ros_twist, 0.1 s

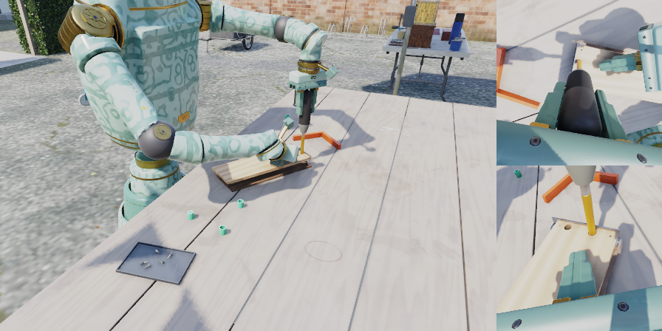R 480 102 51, 3 86 -51, 100 -4 0, 0. L 506 155 191, 0 0 -100, -57 -82 0, 36. Base. Camera 813 -886 577, -38 79 -48, 90 44 0

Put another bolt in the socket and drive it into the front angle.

right_twist: {linear: {x: 0.000, y: 0.000, z: 0.000}, angular: {x: 0.00, y: 0.00, z: 0.00}}
right_gripper: {position: 0.000}
left_twist: {linear: {x: 0.000, y: -0.001, z: 0.072}, angular: {x: 0.00, y: 0.00, z: 0.00}}
left_gripper: {position: 0.026}
cmd_vel: {linear: {x: 0.000, y: 0.000}, angular: {z: 0.00}}
